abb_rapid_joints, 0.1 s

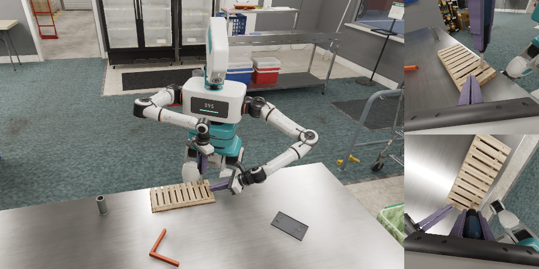R joints 100 9 -97 106 -82 82 135, 349 27 135, 0 0 -100, -64 -77 0, 30. L joints 69 63 -97 108 -49 39 -78, 393 99 59, 0 -82 -58, -100 -1 1, 2. Torso joints 315. Base. Camera 1360 302 1035, -80 -22 -55, -28 96 3
T_ROB_R: MoveAbsJ [100.4,9.4,-97.2,105.6,-81.5,82.1,135.0], vmax, fine, tool0;
T_ROB_R: g_MoveTo 30.3;
T_ROB_L: MoveAbsJ [69.1,63.1,-96.7,108.4,-49.0,38.7,-78.1], vmax, fine, tool0;
T_ROB_L: g_MoveTo 1.5;
Set_torso [314.5];
Set_base [0.0,0.0,0.0];

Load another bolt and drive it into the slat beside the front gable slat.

T_ROB_R: MoveAbsJ [100.1,9.3,-97.6,105.6,-82.0,81.8,135.3], vmax, fine, tool0;
T_ROB_R: g_MoveTo 0.0;
T_ROB_L: MoveAbsJ [66.9,61.4,-96.5,106.9,-48.9,37.3,-80.5], vmax, fine, tool0;
T_ROB_L: g_MoveTo 0.1;
Set_base [0.0,0.1,0.0];
